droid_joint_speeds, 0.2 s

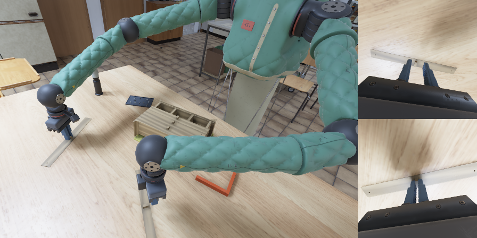R joints 72 32 -88 56 -99 74 -101, 986 -330 18, 0 1 -100, 81 58 0, 7. L joints 66 30 -76 78 69 -86 18, 902 155 68, 0 -1 -100, 45 89 -1, 30. Torso joints 732. Base. Camera 1088 380 621, -59 -50 -63, -70 71 9

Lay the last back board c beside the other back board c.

[0.00, 0.00, 0.00, 0.01, 0.00, 0.00, 0.00, 1.00, -0.01, -0.01, -0.01, -0.04, 0.00, 0.03, -0.02, 0.73, -0.004, 0.000, 0.000, 0.00]
